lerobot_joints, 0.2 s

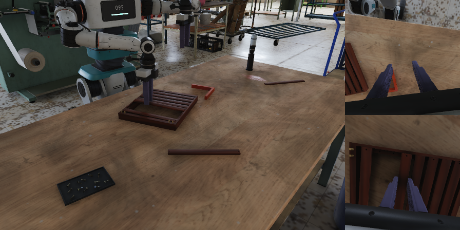R joints 80 23 -94 81 -97 83 -147, 501 -106 43, -2 -2 -100, -43 90 0, 24. L joints 77 66 -59 126 -83 109 -99, 348 281 219, 0 0 -100, -35 94 0, 51. Torso joints 337. Base. Camera 1392 -767 559, -65 60 -47, 67 74 0
{"right_j1.pos": 80.2, "right_j2.pos": 23.2, "right_j3.pos": -93.8, "right_j4.pos": 81.3, "right_j5.pos": -97.0, "right_j6.pos": 82.5, "right_j7.pos": -146.6, "right_grip.pos": 18, "left_j1.pos": 77.2, "left_j2.pos": 65.7, "left_j3.pos": -59.2, "left_j4.pos": 126.3, "left_j5.pos": -82.7, "left_j6.pos": 108.5, "left_j7.pos": -99.4, "left_grip.pos": 40, "t1.pos": 336.9, "forward.pos": 0.0, "left.pos": 0.0, "turn_left.pos": 0.0}

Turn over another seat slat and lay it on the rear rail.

{"right_j1.pos": 80.2, "right_j2.pos": 23.1, "right_j3.pos": -93.7, "right_j4.pos": 81.2, "right_j5.pos": -97.0, "right_j6.pos": 82.5, "right_j7.pos": -146.6, "right_grip.pos": 30, "left_j1.pos": 77.2, "left_j2.pos": 65.7, "left_j3.pos": -59.2, "left_j4.pos": 126.3, "left_j5.pos": -82.7, "left_j6.pos": 108.5, "left_j7.pos": -99.4, "left_grip.pos": 40, "t1.pos": 336.9, "forward.pos": 0.0, "left.pos": 0.0, "turn_left.pos": 0.0}
